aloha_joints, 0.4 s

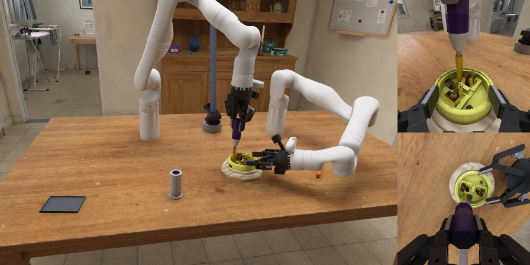R joints 34 29 -11 89 6 63 73, 416 -16 199, -1 -1 -100, 87 50 -1, 32. L joints -22 97 -72 68 11 78 107, 455 45 69, -62 -74 -24, -77 64 0, 76. Camera 1357 -371 578, -90 20 -39, 20 98 4
[-0.382, 1.692, -1.258, 1.195, 0.196, 1.366, 1.871, 0.89, 0.594, 0.508, -0.193, 1.561, 0.107, 1.091, 1.279, 0.38]

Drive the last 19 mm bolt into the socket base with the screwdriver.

[-0.381, 1.697, -1.250, 1.194, 0.205, 1.358, 1.873, 0.89, 0.599, 0.512, -0.192, 1.574, 0.112, 1.075, 1.272, 0.26]
